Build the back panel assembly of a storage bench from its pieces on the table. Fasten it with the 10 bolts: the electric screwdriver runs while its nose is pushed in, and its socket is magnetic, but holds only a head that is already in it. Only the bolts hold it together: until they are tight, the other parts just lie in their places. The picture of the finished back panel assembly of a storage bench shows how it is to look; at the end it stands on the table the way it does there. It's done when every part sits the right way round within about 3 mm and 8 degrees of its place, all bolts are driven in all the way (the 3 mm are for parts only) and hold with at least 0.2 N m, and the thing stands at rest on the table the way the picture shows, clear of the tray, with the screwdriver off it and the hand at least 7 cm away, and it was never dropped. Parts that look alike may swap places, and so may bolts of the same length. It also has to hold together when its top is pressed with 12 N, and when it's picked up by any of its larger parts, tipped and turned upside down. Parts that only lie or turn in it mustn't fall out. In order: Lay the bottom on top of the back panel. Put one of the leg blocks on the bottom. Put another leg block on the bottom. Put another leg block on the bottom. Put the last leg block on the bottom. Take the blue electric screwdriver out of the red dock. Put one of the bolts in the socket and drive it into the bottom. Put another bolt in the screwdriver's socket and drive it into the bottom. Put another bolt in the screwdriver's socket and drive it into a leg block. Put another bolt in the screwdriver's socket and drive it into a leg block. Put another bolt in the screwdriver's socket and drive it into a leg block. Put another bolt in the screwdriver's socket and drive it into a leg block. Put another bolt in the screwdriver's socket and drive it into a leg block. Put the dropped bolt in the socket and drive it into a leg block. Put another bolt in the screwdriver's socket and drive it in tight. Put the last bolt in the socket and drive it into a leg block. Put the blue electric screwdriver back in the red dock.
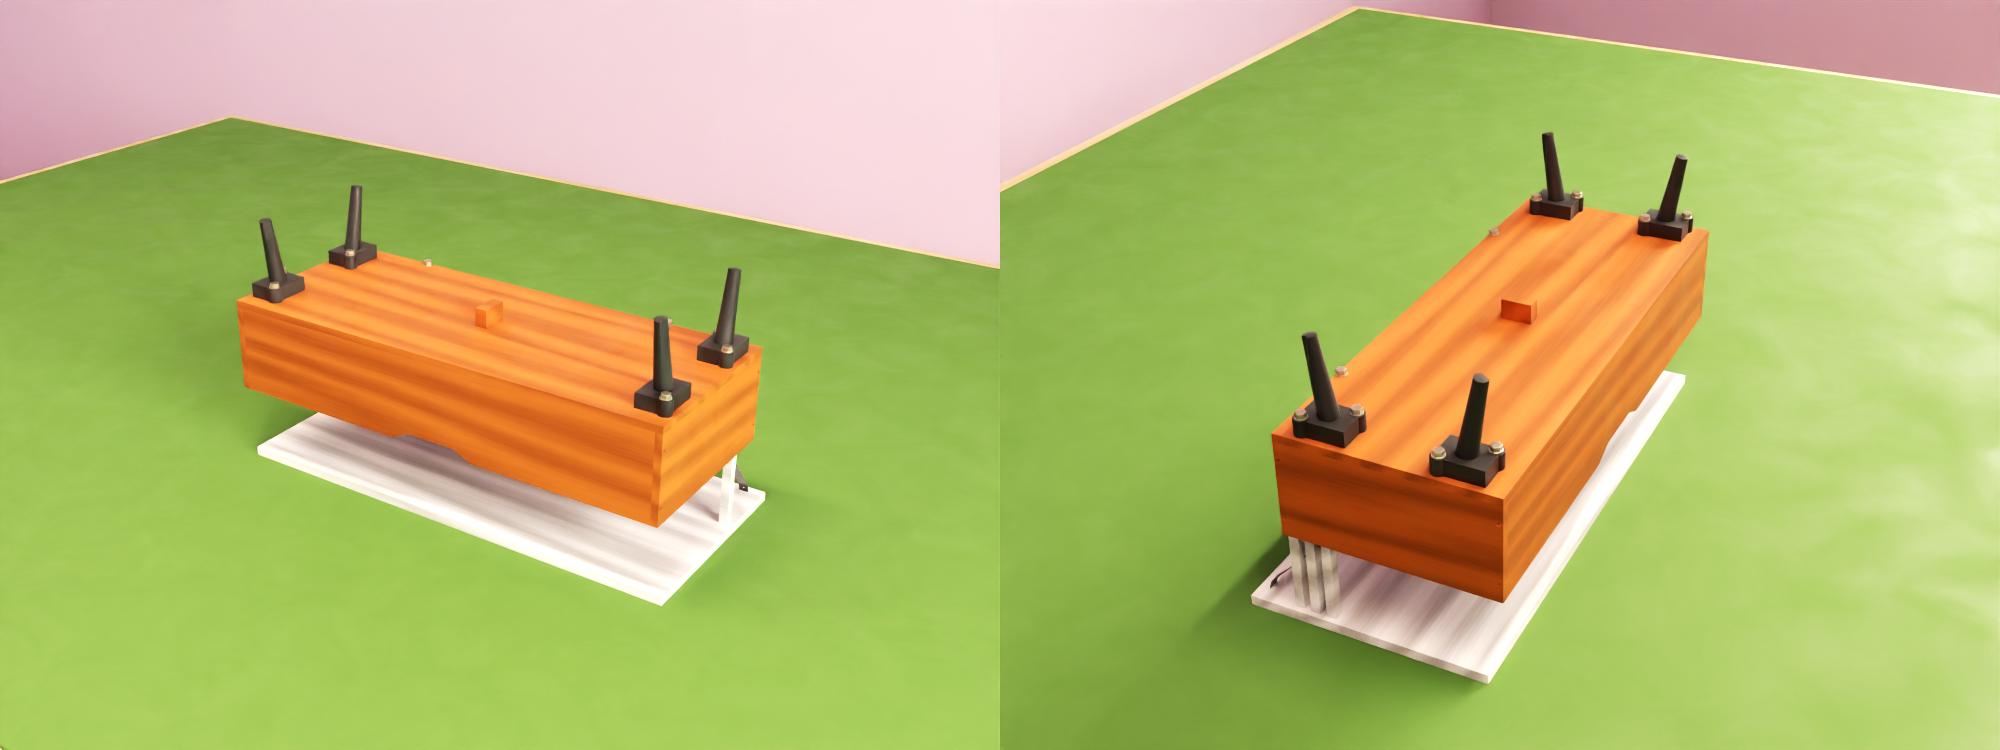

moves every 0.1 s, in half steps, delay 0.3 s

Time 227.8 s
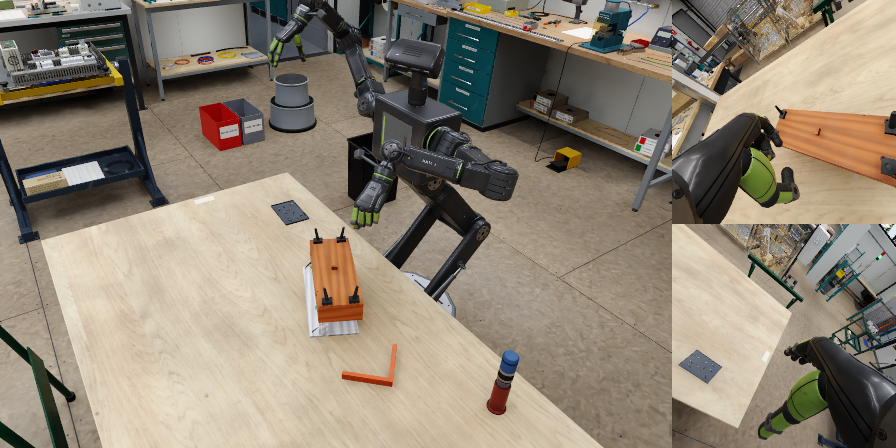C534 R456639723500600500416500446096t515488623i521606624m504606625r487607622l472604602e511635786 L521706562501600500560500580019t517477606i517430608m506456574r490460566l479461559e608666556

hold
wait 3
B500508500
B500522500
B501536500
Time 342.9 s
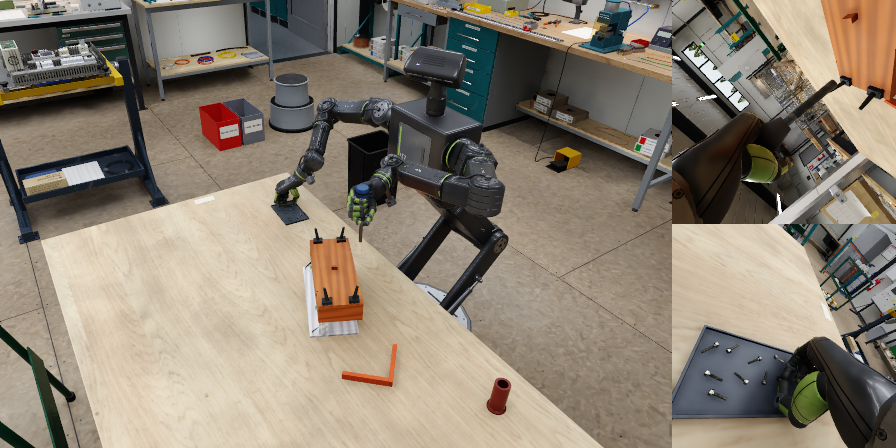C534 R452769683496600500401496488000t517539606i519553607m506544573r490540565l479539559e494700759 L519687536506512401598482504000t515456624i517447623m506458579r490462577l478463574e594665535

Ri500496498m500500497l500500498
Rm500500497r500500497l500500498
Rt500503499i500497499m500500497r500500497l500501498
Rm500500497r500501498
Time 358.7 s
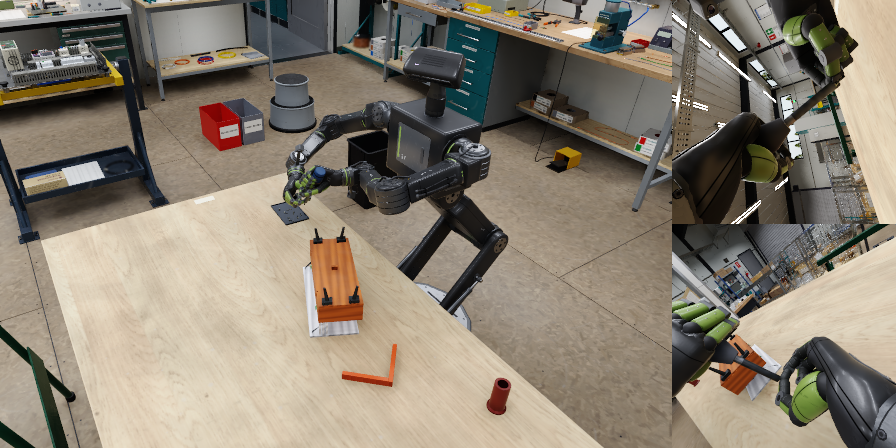C534 R474737637563532430425506435000t517541606i519550607m507545563r489542557l478541552e497715754 L474713616439522424579530446000t515457624i517447623m506458579r490462577l478463574e541686568

hold
hold
hold
hold
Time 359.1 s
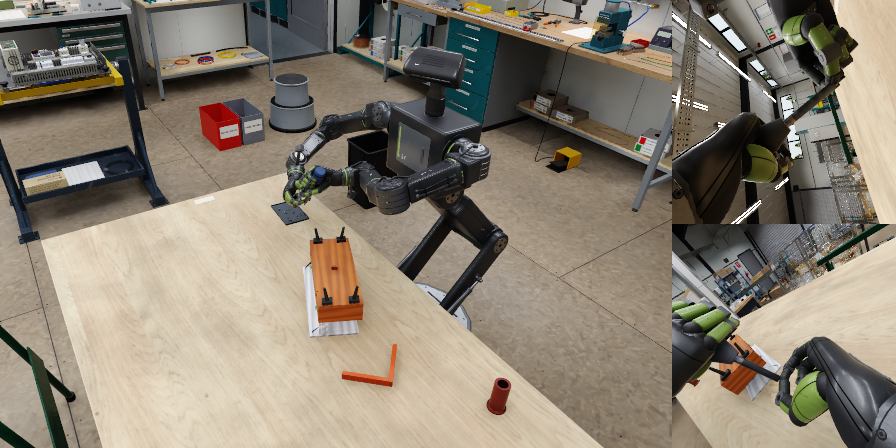C534 R474737637563532430425506435000t517541606i520550607m507545563r489542557l478541552e497715754 L474713616439522424579530446000t515457624i517447623m506458579r490462577l478463574e541686568

Ri502489493
Ri502488492
Rt502512493i502490493
Rm500500501
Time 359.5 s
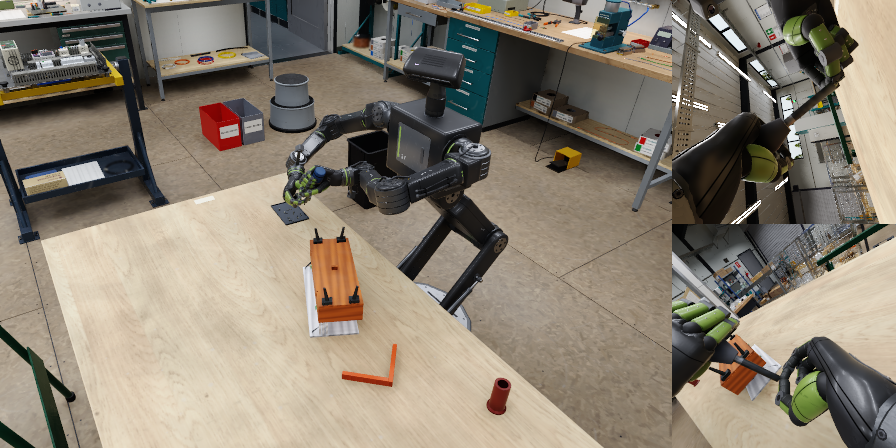C534 R474737637563532430425506435000t517541606i520550607m507545563r489542557l478541552e497715754 L474713616439522424579530446000t515457624i517447623m506458579r490462577l478463574e541686568

hold
hold
hold
hold
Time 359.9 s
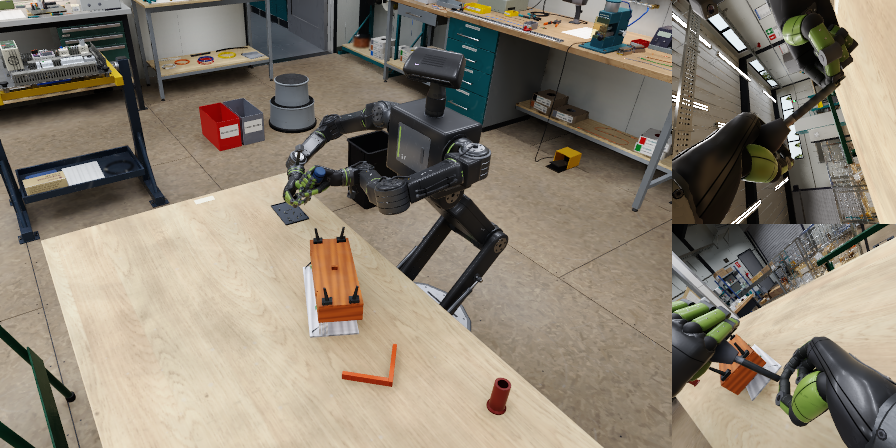C534 R474737637563532430425506435000t517541606i519550608m507545564r489542557l478541552e497715754 L474713616439522424579530446000t515457624i517447623m506458579r490462577l478463574e541686568

hold
hold
hold
hold
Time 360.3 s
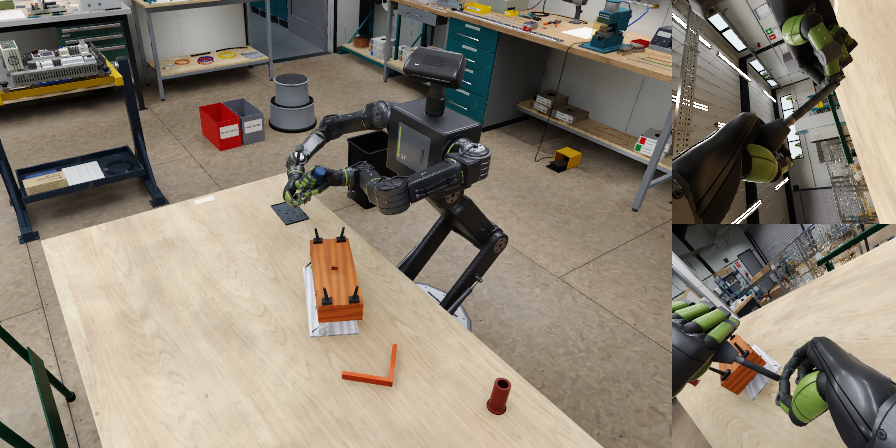C534 R474737637563532430425506435000t517541606i519550608m507545564r489542557l478541552e497715754 L474713616439521423579530446000t515457624i517447623m506458579r490462577l478463574e541686568

hold
hold
hold
hold
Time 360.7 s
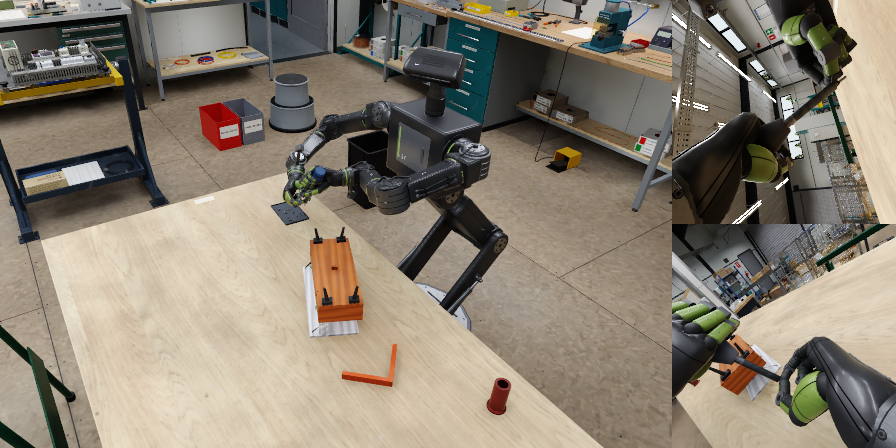C534 R474737637563532430425506435000t517541606i519550608m507545564r489542557l478541552e497715754 L474713616439521423579529446000t515457624i517447623m506458580r490462577l478463574e541686568

hold
hold
hold
hold
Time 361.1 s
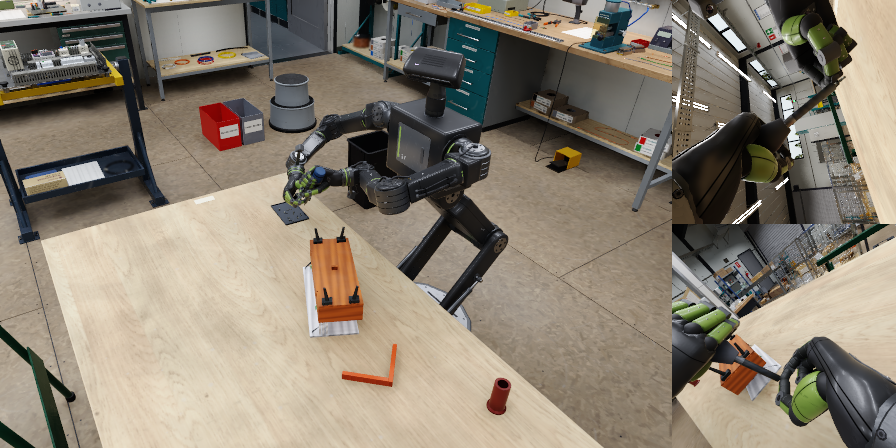C534 R474737637563532430425506435000t517541606i519550608m507545564r489542557l478541552e497715754 L474713616439521423579529446000t515457624i517447623m506458580r490462577l478463574e541686568

hold
hold
hold
hold
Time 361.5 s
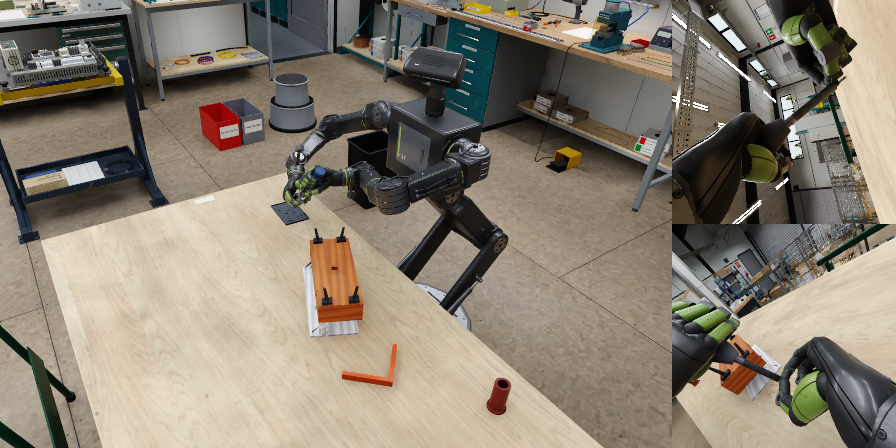C534 R474737637563532430425506435000t517541606i519550608m507545564r489542557l478541552e497715754 L474713616439521423579529446000t515457624i517447623m506458580r490462577l477463574e541686568

hold
hold
R504494495
R503498498
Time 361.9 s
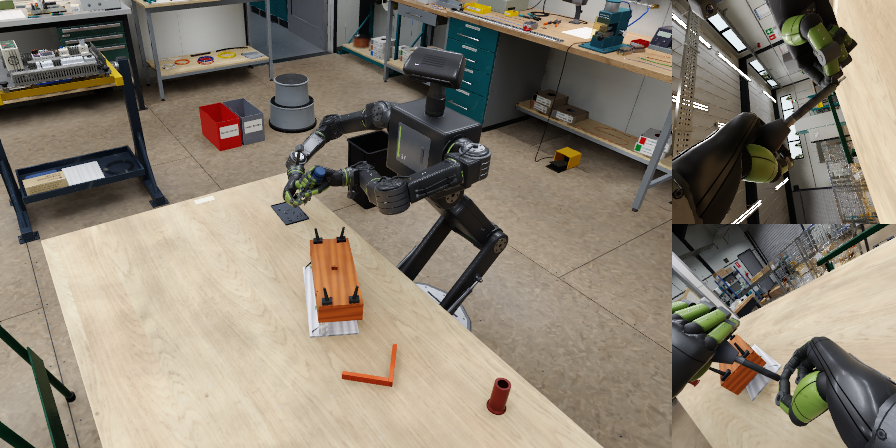C534 R474737637563532430425506435000t517541606i519550608m507545564r489542557l478541552e497715754 L474713616439521423579530446000t515457624i517447623m506458580r490462577l477463574e541686568

R503502501
R500504500
R500504500
R500504500t501506496i501496496m500500502r500500502l501499502
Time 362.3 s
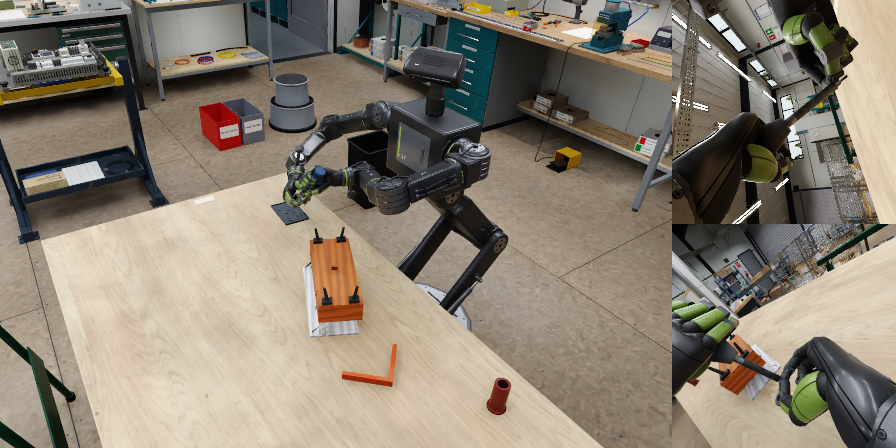C534 R474737638563532430425506435000t517541606i519550608m507545564r489542557l478541552e497716754 L474713616439521424579529446000t515457624i517447623m506458580r490462577l477463574e541686568

R499500503t501498499i500504499m499499507r500499504l501498503 L503492498
R491494512t501494500i499508500m499499509r501498508l500499504 L509476492
R483490522504498502500t501493501i499508501l500499503 L515458479502498499500
R478490530508490509500t500495501m500499503r500499505 L521446457498496497500
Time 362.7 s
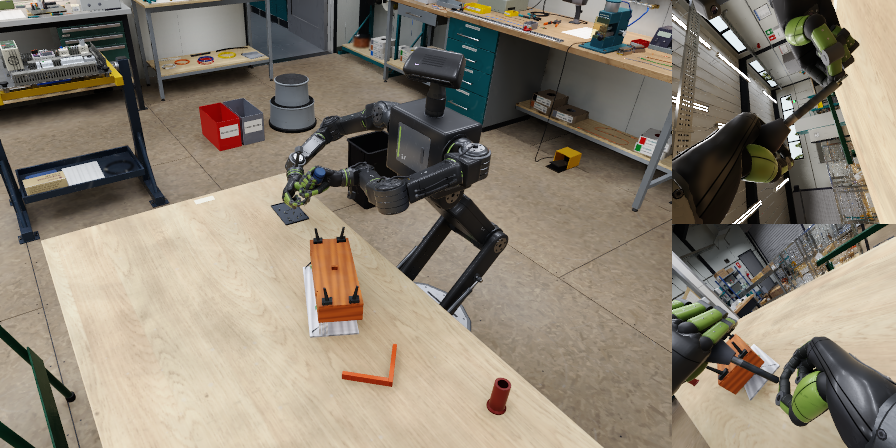C534 R474738638564532430425506434000t517542606i519551607m507545565r490542558l478541553e498717754 L474714616439521423579529446000t515457624i517447623m506458580r490462577l478463574e540687569

R479492534514482515500m500500502l500500502 L522442435497494495500
R480498533519476519500 L518450421498492492500
R484502531519474524500 L515458413495492489500e555460443
R488506531518474526500l501500502 L515464409494490490500
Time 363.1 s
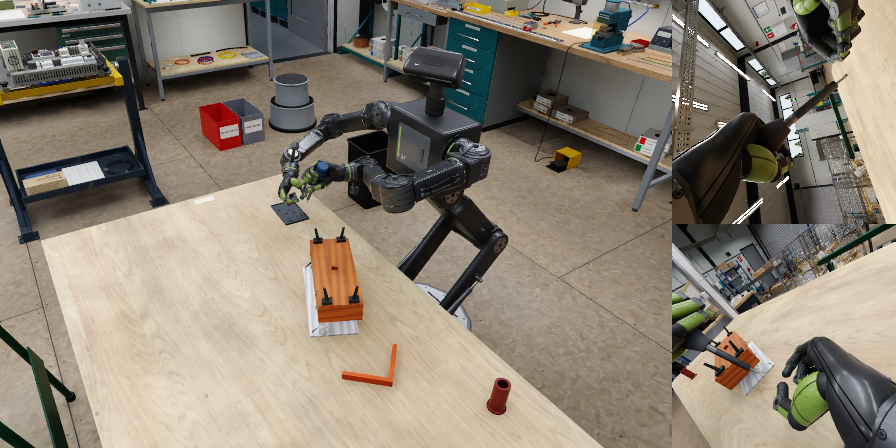C534 R469737644565537434428505431001t518535607i518559608m506543573r490540565l478539556e497715755 L477705610441521422580527447000t515457624i517447623m506458580r490462577l478463574e543682564

R490506530517472527500 L514468407494490490500
R490508530517472527500 L515474405493490488500e566470455
R489506528515472528500 L513472406494490490500
R492506529513472529500 L509476408494490490500
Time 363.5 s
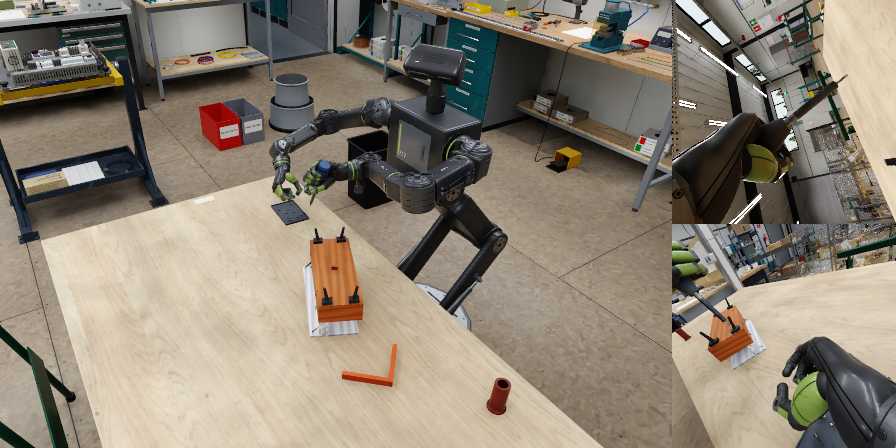C534 R466739652568557454442504419002t518535607i518559608m506544574r490540566l478540558e494709753 L480697590448521417585519451000t515457624i517447623m506458580r490462577l478463574e555674551

R492506526511472530500 L508478406494490490500e559478474
R492510526509472530500 L510488405493488488500
R492510526507472531500l500499501 L510492405493488488500
R492510526507472531500 L507494404493490488500
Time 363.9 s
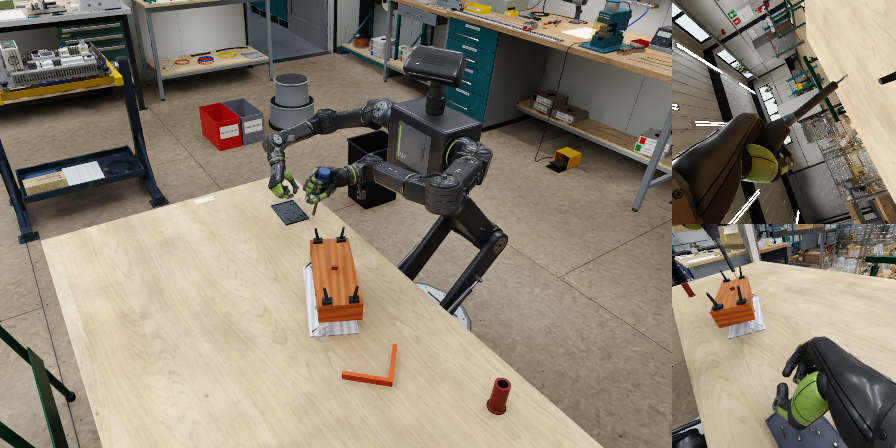C534 R463742659561576475460502408002t518535607i518559608m506544574r490540566l479540559e490708751 L482692569456520412590509457000t515457624i517447623m506458580r490462577l478463574e570669542

R494510525505472532500 L507496404493490488500e542494488
R496510524504472533500e500490507 L506500403492490491500
R496512524501472532500 L506504405492490491500
R491514524498474532500 L504510406491490489500
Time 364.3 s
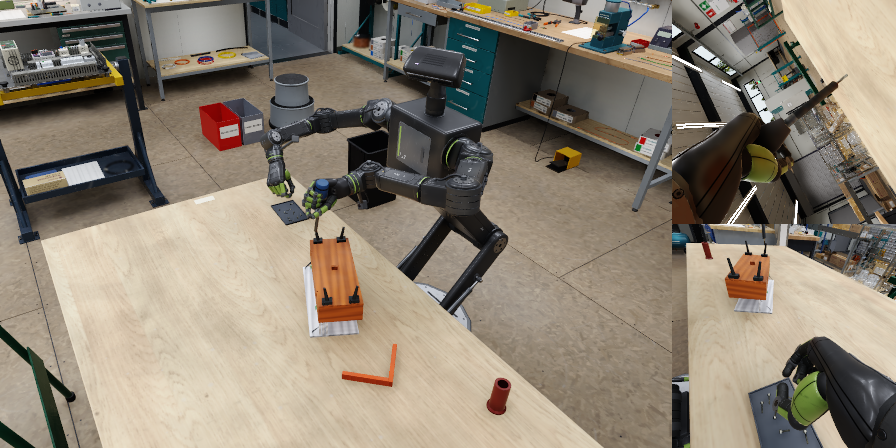C534 R460745665545589491480500402002t518535607i518559608m506544574r490540566l479539560e489707750 L484691547466518408594498465000t515457624i517447623m506458580r490462577l478463574e581666538

R493518523497474530500 L503524412493490488500
R493520523495474531500 L502532419492490491500e505512497
R496522521496476528500 L502540431493492492500
R500522519496480524500 L504546456t502487495
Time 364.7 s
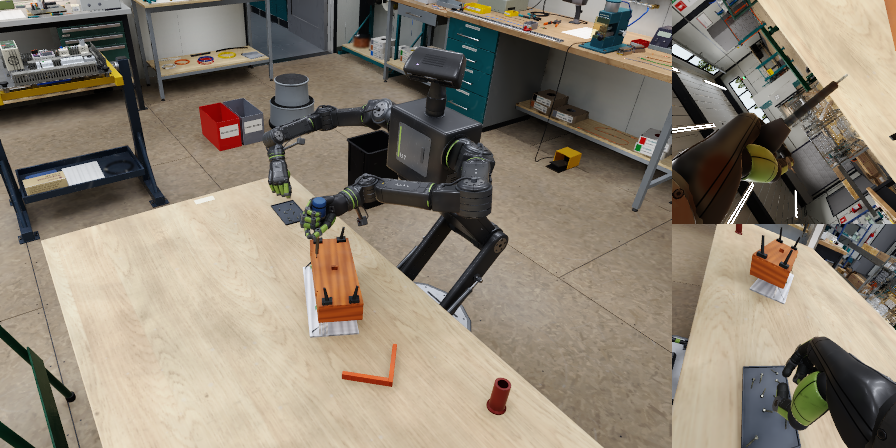C534 R457750671520598499504498400002t518535607i518559608m506544574r490540566l479539560e491705754 L485694523476513404596487474000t515457624i517447623m506458580r490462577l478463574e588668536

R499522514496484516500 L504544479499498498500
R500522507498492508500 L503534493
R501518502499498503500 L501522502
L502510503
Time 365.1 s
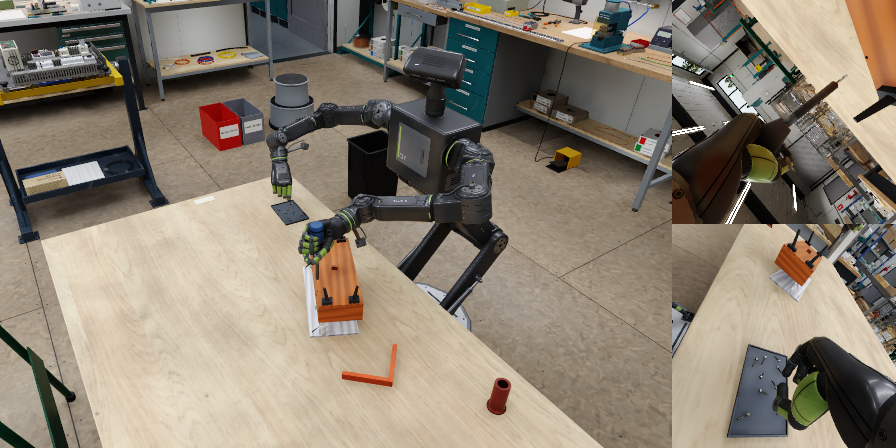C534 R455754675503600498519497402002t518535607i518559608m506544574r490540566l479539560e493704757 L485703513480510403596482479000t516457624i517447623m506458580r490462577l478463574e588671535

R503500501
Lt501487495
hold
hold
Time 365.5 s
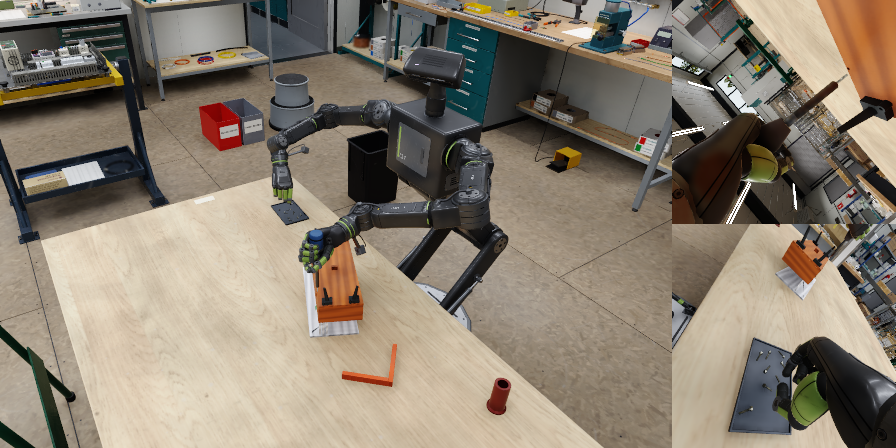C534 R455758675501600497521497402002t518535607i518559608m506544574r490540566l479539560e494705757 L485707512480510402596482479000t516457624i517447623m506458580r490462577l478463574e588674535

hold
hold
hold
hold
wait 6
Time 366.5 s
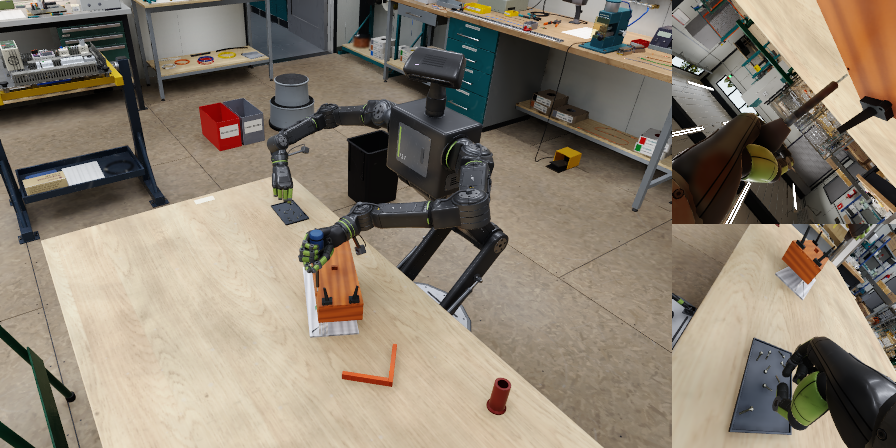C534 R455758675501600497521497402002t518535607i518559608m506544574r490540566l479539560e494705757 L485707512480510402596482479000t515457624i517447623m506458580r490462577l478463574e588674535

hold
hold
hold
hold
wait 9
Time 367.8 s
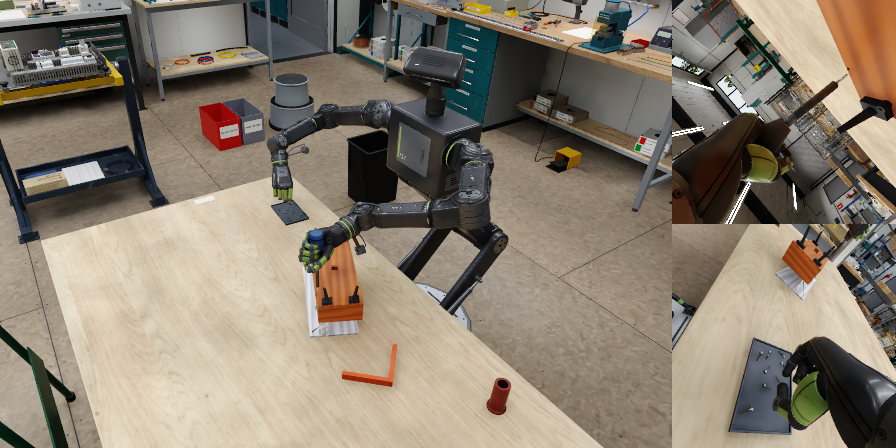C534 R455758675501600497521497402002t518535607i518559608m506544574r490540566l479539560e494705757 L485707512480510402596482479000t515457624i517447623m506458580r490462577l478463574e588674535

hold
L503498501504500502500
L504498502
L504498502504500502500
L502498503e497494502
L502498503
L502498503
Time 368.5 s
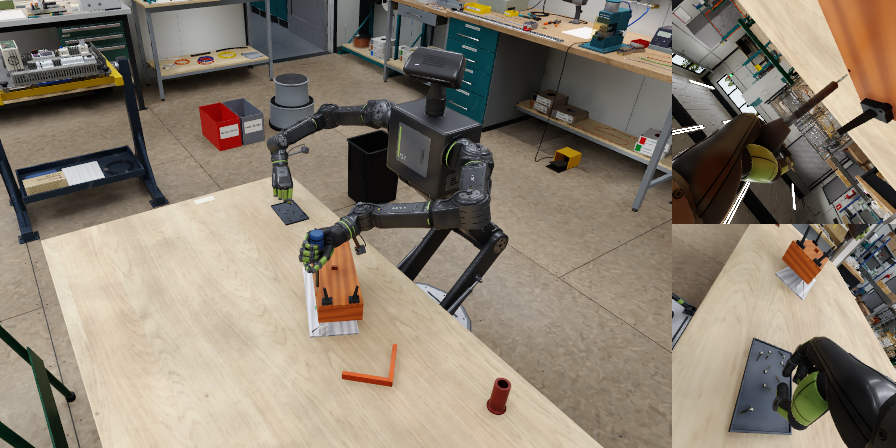C534 R455758675501600497521497402002t518535607i518559608m506544574r490540566l479539560e494705757 L485708513480511403596483479000t515457624i517447623m506458580r490462577l478463574e588674535

hold
L503500501
L503502501
L503502501
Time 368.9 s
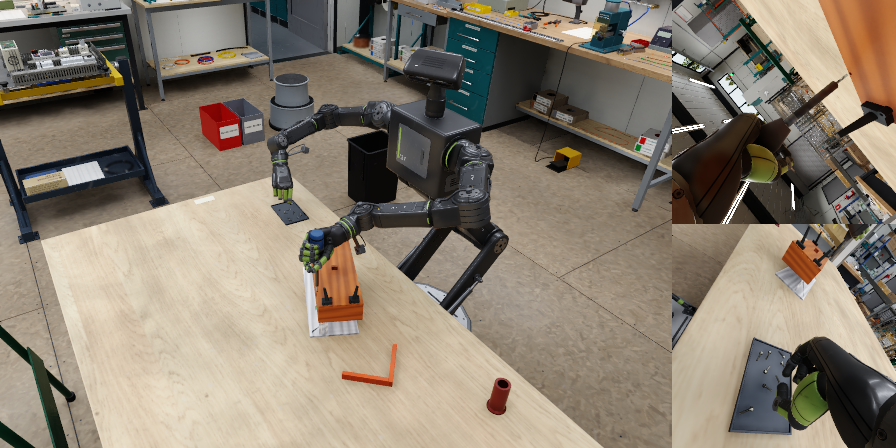C534 R455758675501600497521497402002t518535607i518559608m506544574r490540566l479539560e494705757 L485708513480511403596484479000t515457624i517447623m506458580r490462577l478463574e588674535

hold
hold
hold
hold
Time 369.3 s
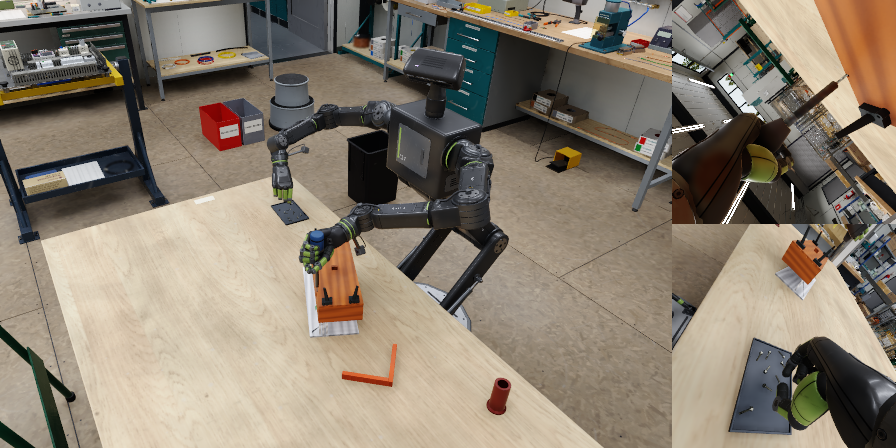C534 R455758675501600497521497402002t518535607i518559608m506544574r490540566l479539560e494705757 L485709513480511403596484479000t515457624i517447623m506458580r490462577l478463574e588674535

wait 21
L503494501
L503492501
L503490501
hold
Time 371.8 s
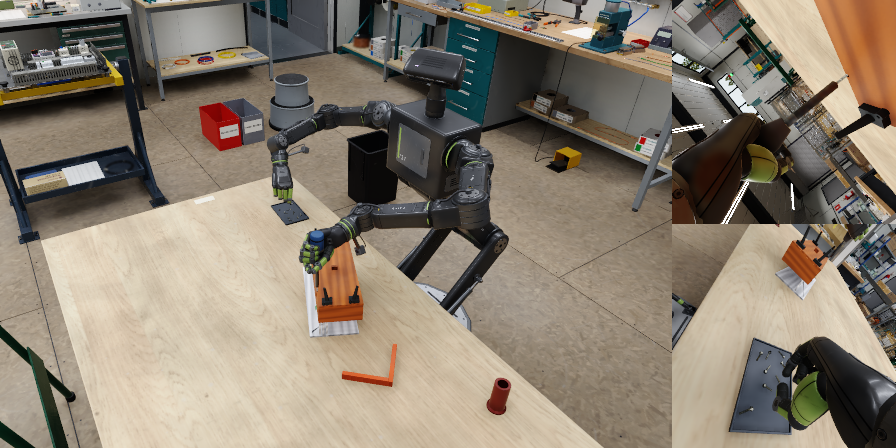C534 R455758675501600497521497402002t518535607i518559608m506544574r490540566l479539560e494705757 L485709513480512403596484479000t515457624i517447623m506458580r490462577l478463574e588674535

hold
hold
L504498500
L504500500
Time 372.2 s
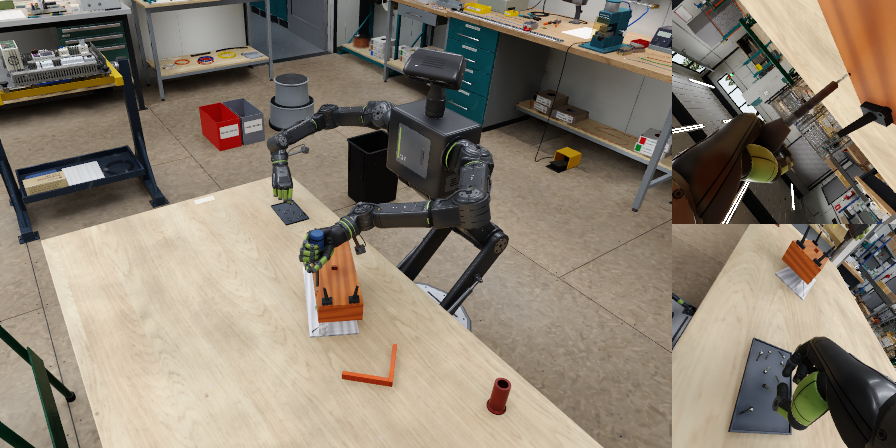C534 R455758675501600497521497402002t518535607i518559608m506544574r490540566l479539560e494705757 L485708513480511403596484479000t515457624i517447623m506458580r490462577l478463574e588674535

L503502501
L503502501
hold
hold
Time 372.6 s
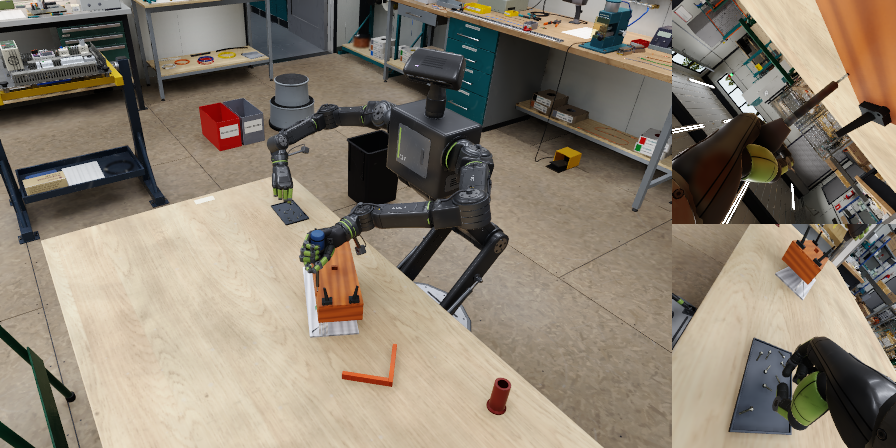C534 R455758675501600497521497402002t518535607i518559608m506544574r490540566l479539560e494705757 L486709513480511403596484479000t515457624i517447623m506458580r490462577l478463574e588674535

hold
hold
hold
hold
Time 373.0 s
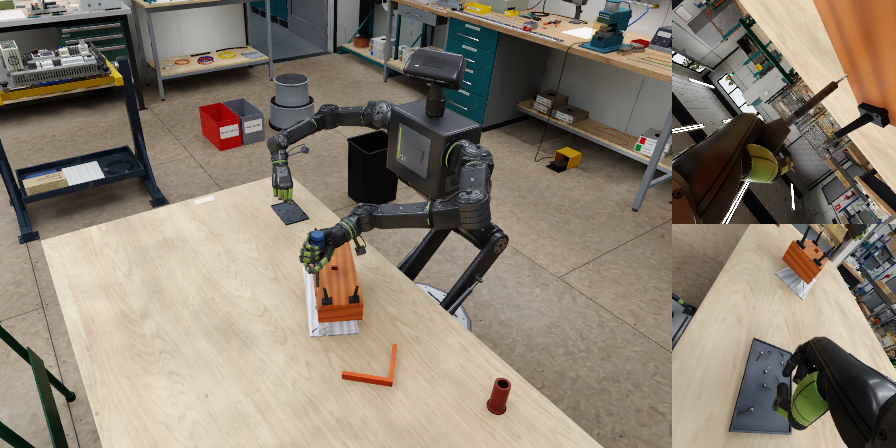C534 R455758675501600497521497402002t518535607i518559608m506544574r490540566l479539560e494705757 L486709513480511403596484479000t515457624i517447623m506458580r490462577l478463574e588674535

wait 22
L503494501
L503492501
L503490501
hold
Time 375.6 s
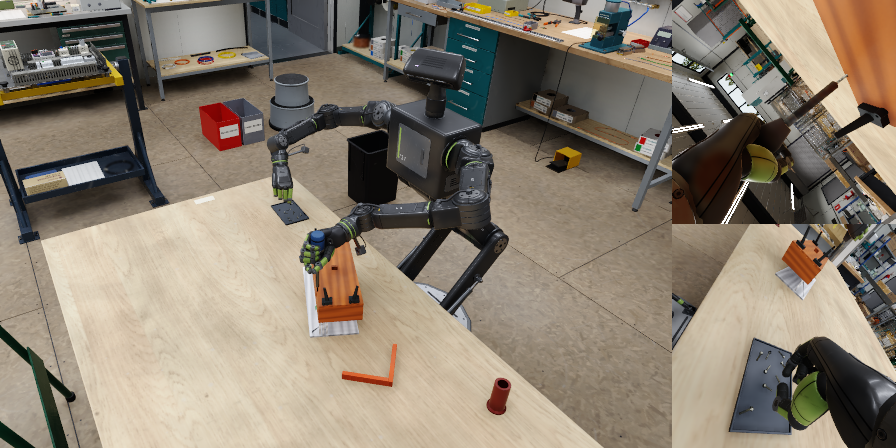C534 R455758675501600497521497402002t518535607i518559608m506544574r490540566l479539560e493705757 L486709513480512403596484479000t515457624i517447623m506458580r490462577l478463574e588674535

hold
hold
L502498499
L502500499
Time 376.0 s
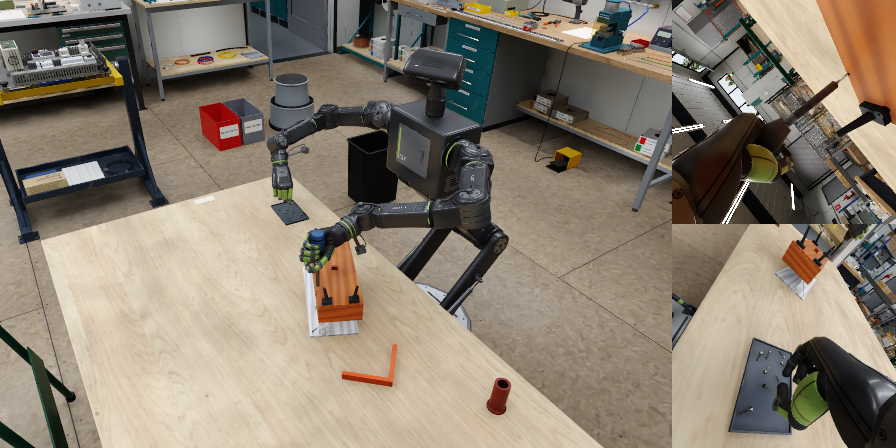C534 R455758675501600497521497402002t518535607i518559608m506544574r490540566l479539560e494705757 L486708513480511403596484479000t515457624i517447623m506458580r490462577l478463574e588674535

L503500501
L503500501
L503500501
hold
hold
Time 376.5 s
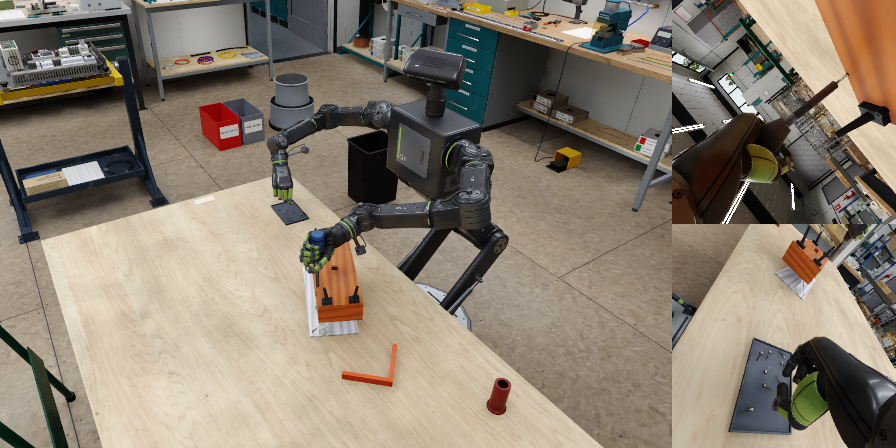C534 R455758675501600497521497402002t518535607i518559608m506544574r490540566l479539560e494705757 L486708513480511403596484479000t515457624i517447623m506458580r490462577l478463574e588674535

hold
L503498501
hold
hold
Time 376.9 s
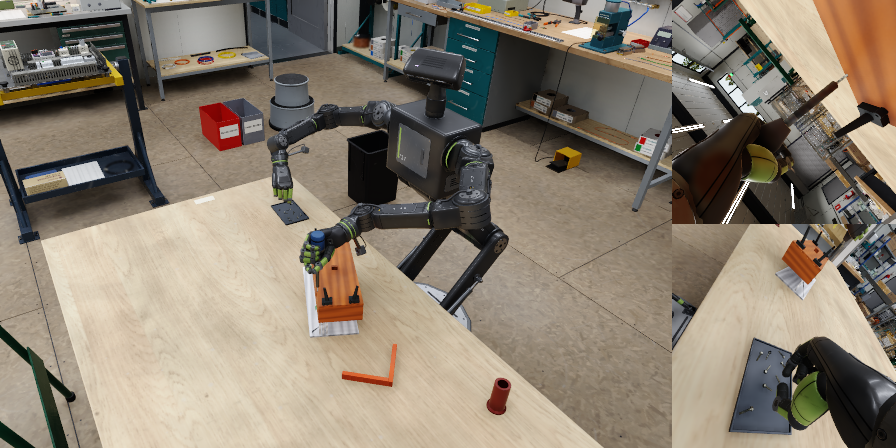C534 R455758675501600497521497402002t518535607i518559608m506544574r490540566l479539560e494705757 L486709513480511403596484479000t515457624i517447623m506458580r490462577l478463574e588674535

hold
hold
hold
hold
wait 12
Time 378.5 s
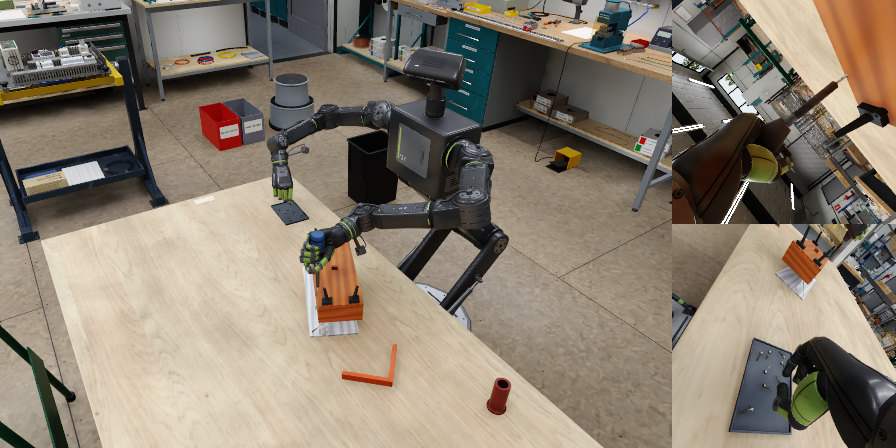C534 R455758675501600497521497402002t518535607i518559608m506544574r490540566l479539560e493705757 L486709513480512403596484479000t515457624i517447623m506458580r490462577l478463574e588674535

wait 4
L503496501
L503494501
L503490501
hold
L503492501
hold
hold
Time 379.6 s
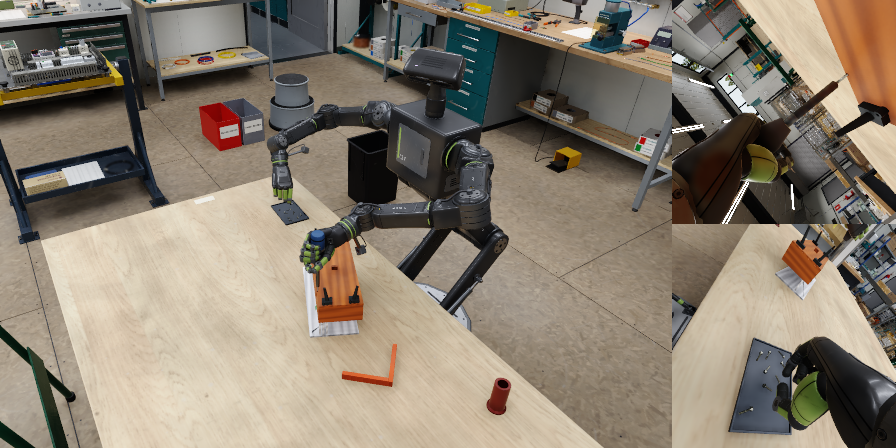C534 R455758675501600497521497402002t518535607i518559608m506544574r490540566l479539560e494705757 L486708513480512403596484479000t515457624i517447623m506458580r490462577l478463574e588674535

L503500501
L503502501
L503502501
L501500502
hold
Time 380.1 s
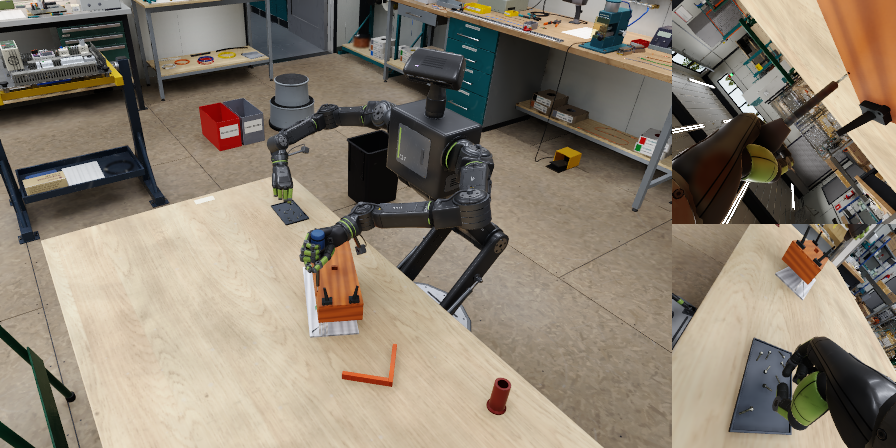C534 R455758675501600497521497402002t518535607i518559608m506544574r490540566l479539560e494705757 L486708513480511403596484479000t515457624i517447623m506458580r490462577l478463574e588674535

L503498501
hold
hold
hold
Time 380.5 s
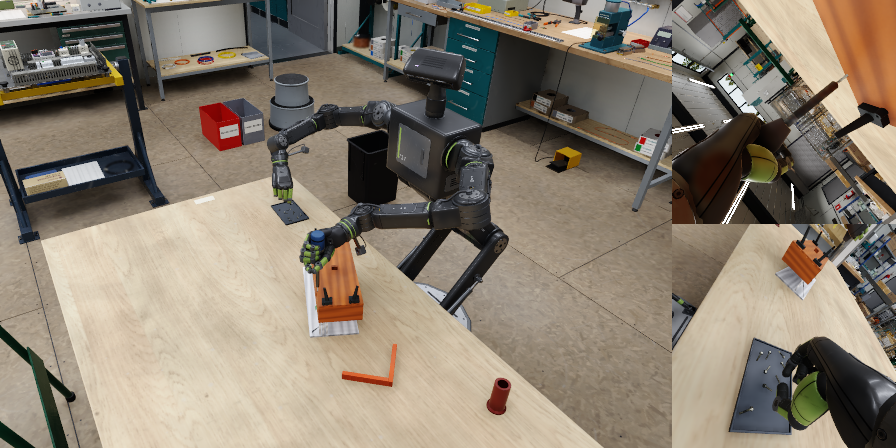C534 R455758675501600497521497402002t518535607i518559608m506544574r490540566l479539560e494705757 L486709513480511403596484479000t515457624i517447623m506458580r490462577l478463574e588675535

hold
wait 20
L502494499
L502492499
L502490499
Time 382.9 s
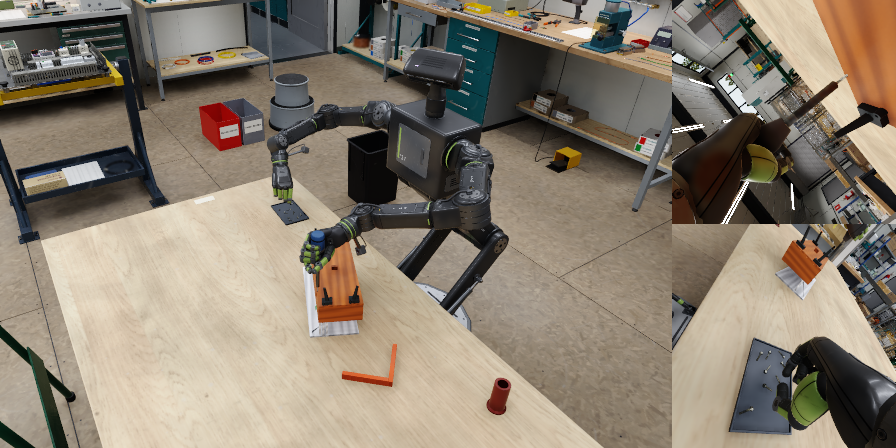C534 R455758675501600497521497402002t518535607i518559608m506544574r490540566l479539560e493705757 L486709513480512403596484479000t515457624i517447623m506458580r490462577l478463574e588675535

hold
hold
hold
L504498502
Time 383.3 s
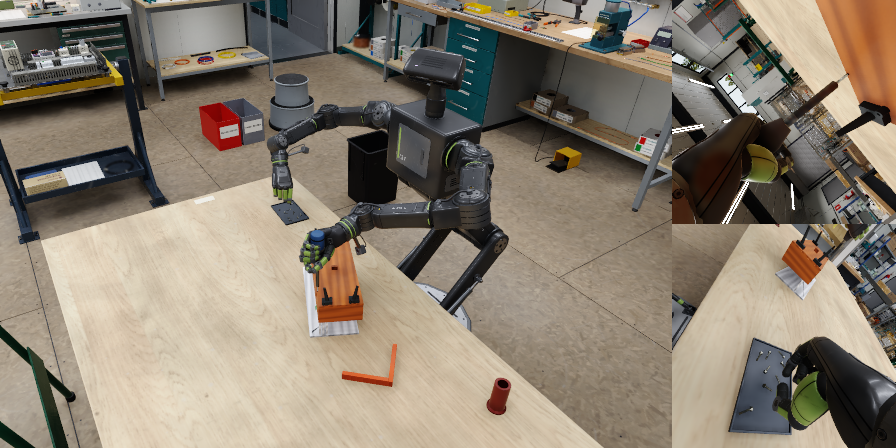C534 R455758675501600497521497402002t518535607i518559608m506544574r490540566l479539560e494705757 L486708513480511403596484479000t515457624i517447623m506458580r490462577l478463574e588674535

L504500502
L504502500
L504502500
hold
hold
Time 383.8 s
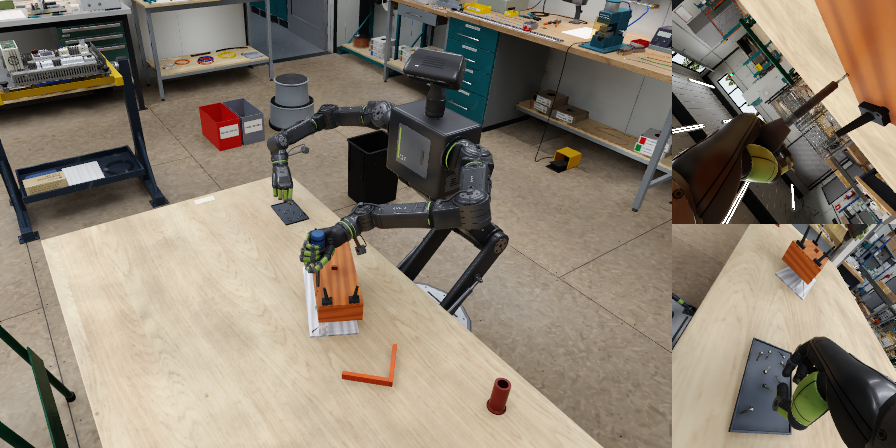C534 R455758675501600497521497402002t518535607i518559608m506544574r490540566l479539560e494705757 L486709513480511403596484479000t515457624i517447623m506458580r490462577l478463574e588675535

hold
hold
hold
hold
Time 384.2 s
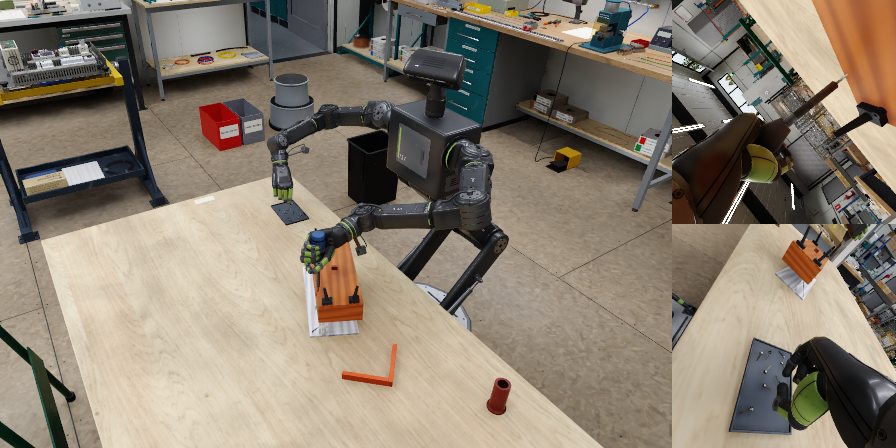C534 R455758675501600497521497402002t518535607i518559608m506544574r490540566l479539560e494705757 L486709513480511403596484479000t515457624i517447623m506458580r490462577l478463574e588675535

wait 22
L503494501
L502492499
L500490500
L500490500
hold
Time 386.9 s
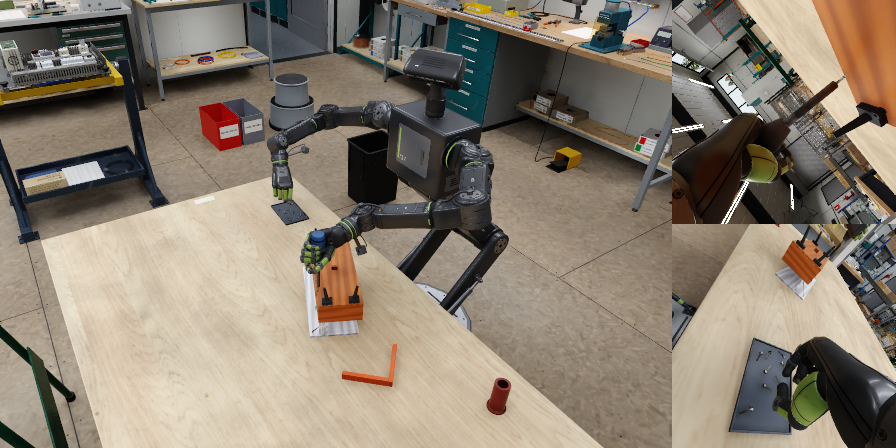C534 R455758675501600497521497402002t518535607i518559608m506544574r490540566l479539560e493705757 L486709513480512403596484479000t515457624i517447623m506458580r490462577l478463574e588675535

hold
hold
L503500501
L503502501
